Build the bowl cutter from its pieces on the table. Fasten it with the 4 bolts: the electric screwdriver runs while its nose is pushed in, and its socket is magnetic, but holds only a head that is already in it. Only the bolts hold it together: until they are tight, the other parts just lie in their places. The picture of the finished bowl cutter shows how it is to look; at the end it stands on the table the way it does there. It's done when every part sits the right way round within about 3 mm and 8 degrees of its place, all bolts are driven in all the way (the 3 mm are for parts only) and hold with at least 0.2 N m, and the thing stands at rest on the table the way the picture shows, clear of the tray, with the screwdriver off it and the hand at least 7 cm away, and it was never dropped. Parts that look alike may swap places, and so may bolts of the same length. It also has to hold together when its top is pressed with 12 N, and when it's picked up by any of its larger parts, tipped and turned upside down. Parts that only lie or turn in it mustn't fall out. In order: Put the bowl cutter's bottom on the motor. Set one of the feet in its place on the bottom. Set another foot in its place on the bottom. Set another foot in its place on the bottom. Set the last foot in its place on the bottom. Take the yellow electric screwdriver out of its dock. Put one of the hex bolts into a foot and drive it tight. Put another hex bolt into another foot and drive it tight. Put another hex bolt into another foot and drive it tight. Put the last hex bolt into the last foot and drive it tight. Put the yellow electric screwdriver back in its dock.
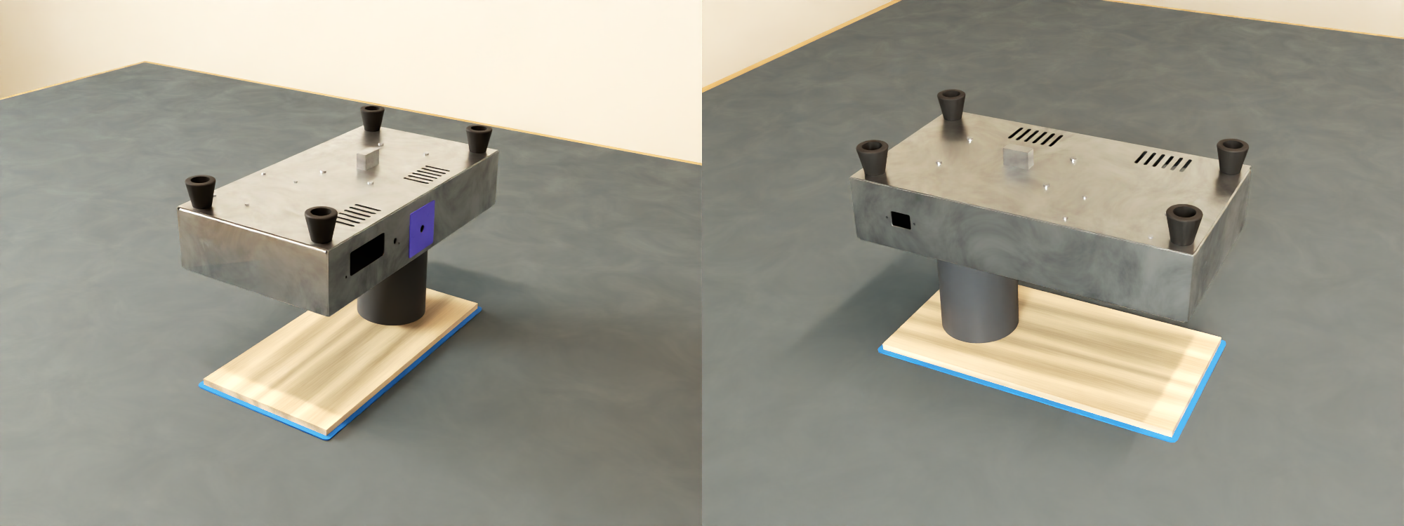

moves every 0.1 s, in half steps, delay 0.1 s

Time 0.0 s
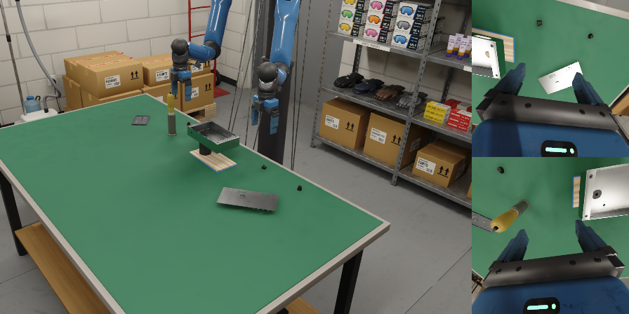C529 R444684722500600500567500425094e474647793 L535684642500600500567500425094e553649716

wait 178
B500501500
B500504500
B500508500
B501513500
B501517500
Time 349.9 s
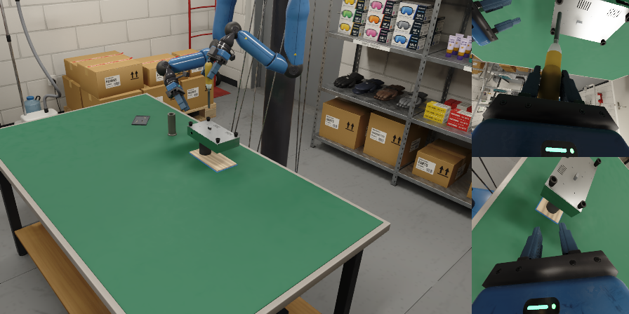C529 R446703731547569446480448417036e483647806 L473653709451579462562501422039e571648733

R438524540490466556500 L511468446500504500500
R440522539494462554500 L514470445500504500500
R445522539497458553500 L514472443500504500500
R445520541501456551500 L511476442500504500500
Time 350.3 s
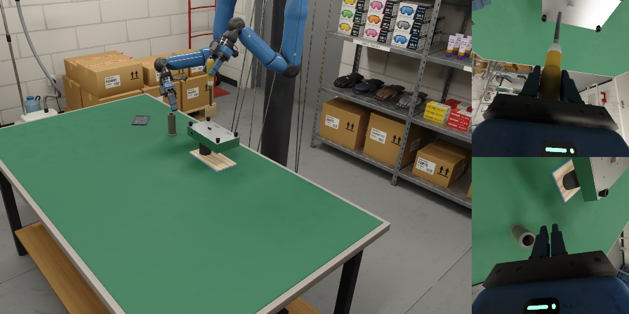C529 R432708739530582451527443422007e484647808 L476646697450579464559501419039e568648734

R444520542504454548500 L511478442498504501500
R444520542507452545500 L514478443498504501500
R444520542509450544500 L516478442500506500500
R446520543512448540500 L514476443
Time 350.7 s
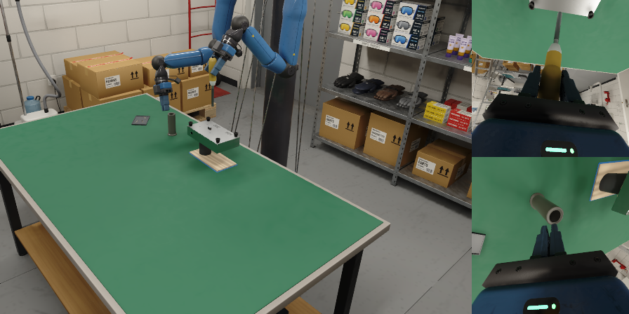C529 R419713749514591461570463439007e482647808 L479641684449579466556501417039e563648732

R446518543515448537500 L514476443500504500500
R444518544517446532500 L514476443500504500500
R441520547520444529500 L513476441498504501500
R435522552523444525500 L512476444
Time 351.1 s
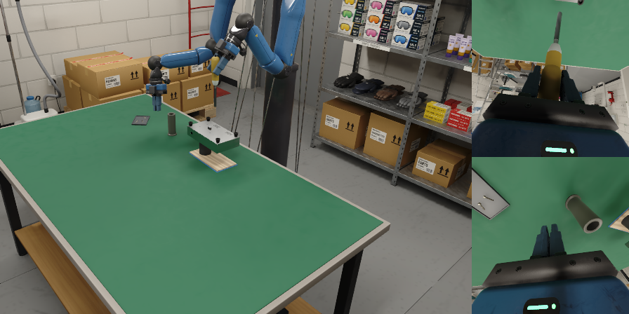C529 R407717758502597475596491473007e478646806 L482636671447579468553501415039e557647726

R432524557525444518500 L511480452500502500500
R434520555524448512500 L510482460
R440516550521458504500 L506482467
R454514540517472500500 L505486474500502500500
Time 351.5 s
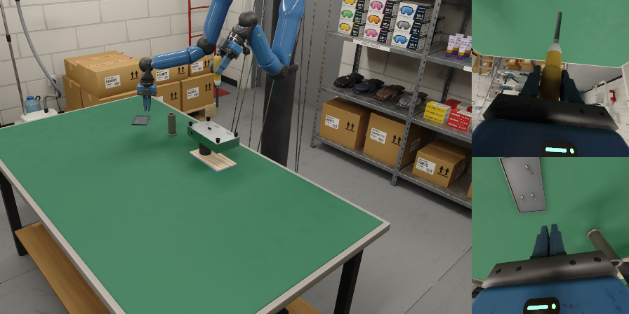C529 R392722770497600492599504513007e468644803 L485632660447579469552502414039e552646719

R466512529512482497500 L506488478
R479506517507490497500 L507490484
R490500508504496499500 L503494492
hold
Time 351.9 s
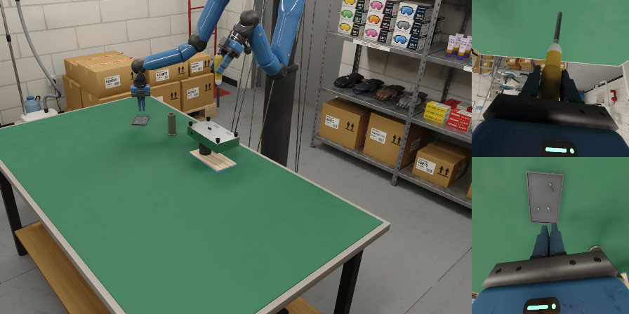C529 R385725776500600500597501526007e457639801 L485630656446579470551502414039e550645714

hold
hold
hold
R500506500 L501502502
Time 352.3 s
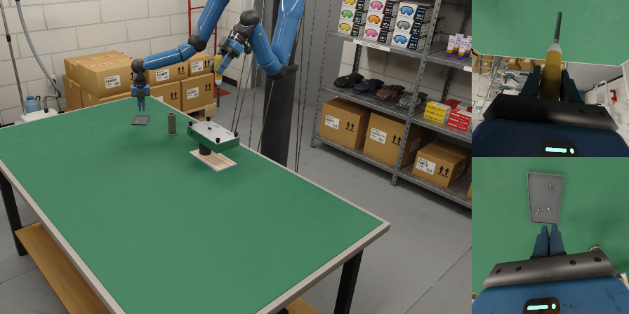C529 R385725776500600500597501526007e457639801 L485630656446579470551502414039e550645714

R500518500e497516499 L503516501e501518502
R500532500e500536500 L503532501e499536498
R503544501e502550499 L500542500e497548497
R500546500e500550500 L500544500e497550497
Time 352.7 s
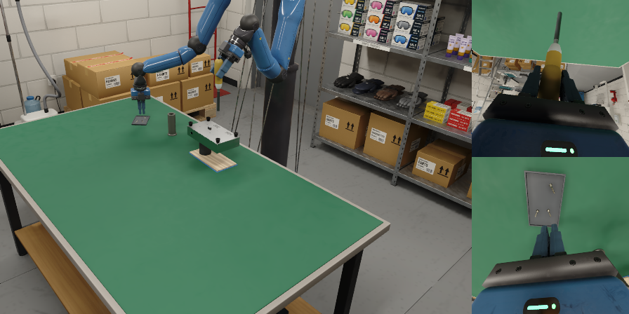C529 R385730776500600500597501526007e456643801 L486636656446579470551502414039e550649715

R500544500e500548500 L500542500e497546499
R500530500e500538500 L501530502e497536497
R503514501 L501512502
hold
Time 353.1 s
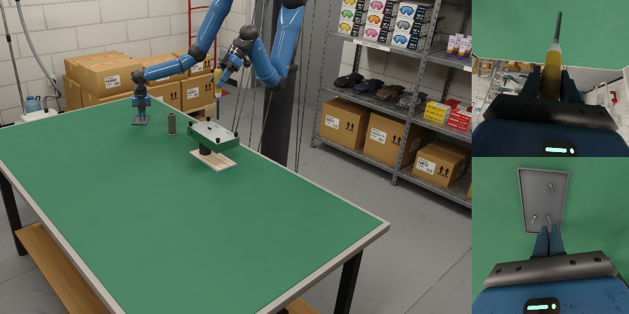C529 R385739776500600500597500526007e457653801 L485644656446579470551502414039e550658714

hold
hold
hold
hold
hold
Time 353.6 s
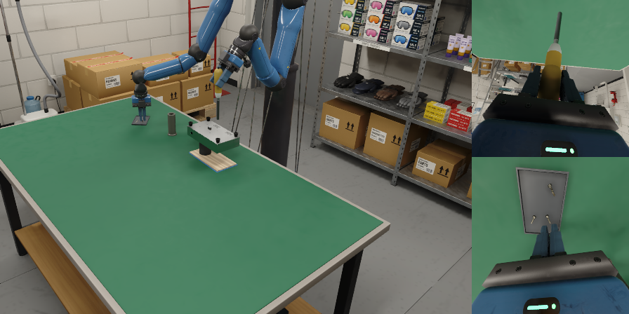C529 R385739776500600500597501526007e457653801 L485644656446579470551502414039e550658714

hold
hold
hold
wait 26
R500504504
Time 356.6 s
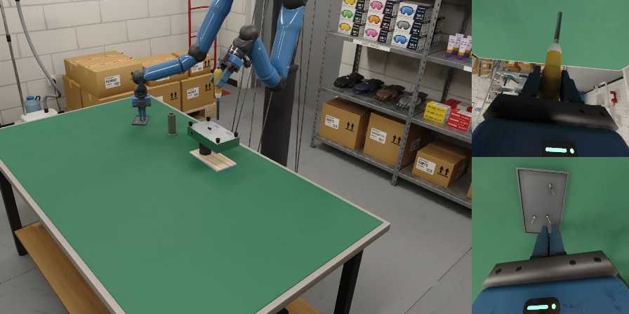C529 R385739776500600500597501526007e457653801 L485644656446579470551502414039e550658714

R499508507
R499508507502500499500
R499508507
R500508506
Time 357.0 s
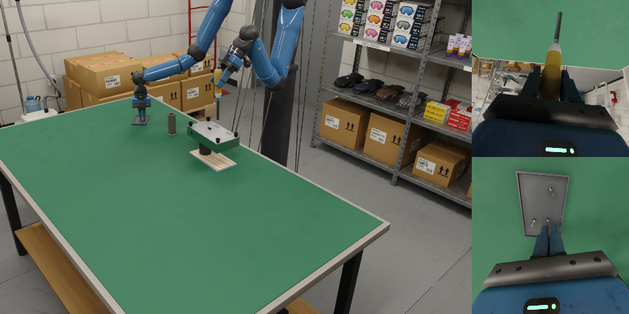C529 R385740777500600500597500526007e456652801 L485644656446579470551502414039e550658714

R502508506
R501508502
R498508501
R499506498
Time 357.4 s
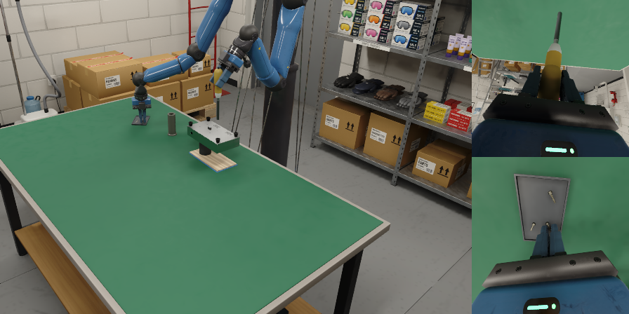C529 R385742778500600501597500526007e455652801 L485644656446579470551502414039e550658714

R499504498
R500504500
R501504502
R501504502
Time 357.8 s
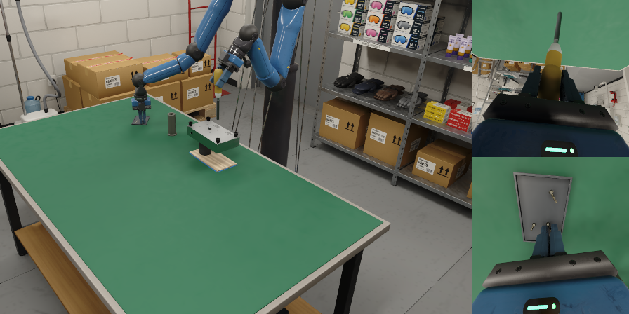C529 R385743777500600500597500526007e454652800 L485644656446579470551502414039e550658714

R500500500
hold
hold
R501500502
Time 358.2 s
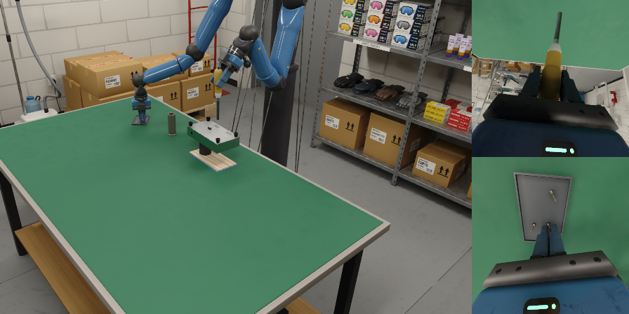C529 R384743777500600500597500526007e454651800 L485644656446579470551502414039e550658714

hold
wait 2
R501500502499500498493
hold
R500500500500500500500
